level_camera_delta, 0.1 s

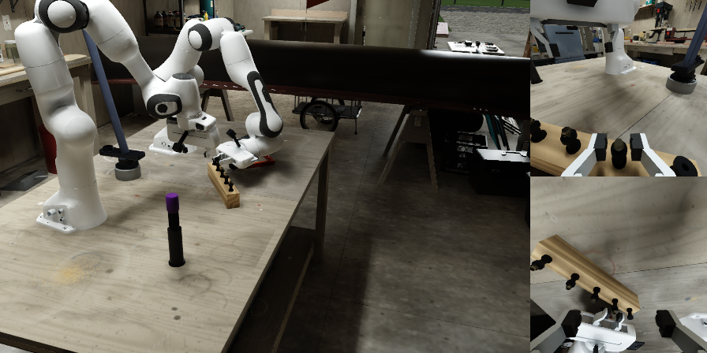R -239 574 1515, 8 98 16, -90 0 43, 80. L -167 653 1632, -83 12 -55, -55 1 83, 25. Camera 1511, 1 40 92, 100 -2 0

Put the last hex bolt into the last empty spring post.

R500500500 L502496500
